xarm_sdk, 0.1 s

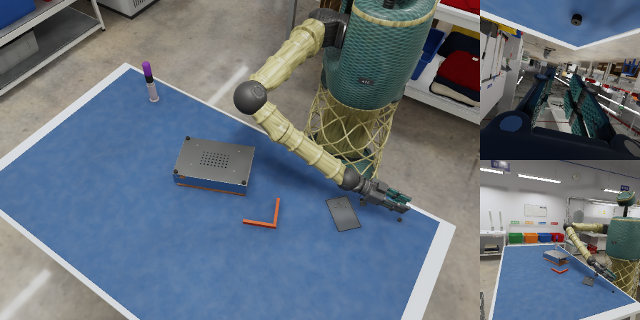R 597 242 877, 1 96 -26, -100 2 3, 27. Base. Camera 1462 -101 2132, -56 -20 -81, -32 95 -1
arm.set_servo_cartesian([597.4, 241.5, 877.2, 173.4, 74.6, -97.4])
arm.set_gripper_position(204)
base.move(0.0, 0.0, 0.0)

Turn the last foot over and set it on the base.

arm.set_servo_cartesian([595.1, 250.1, 836.0, 180.3, 75.5, -89.7])
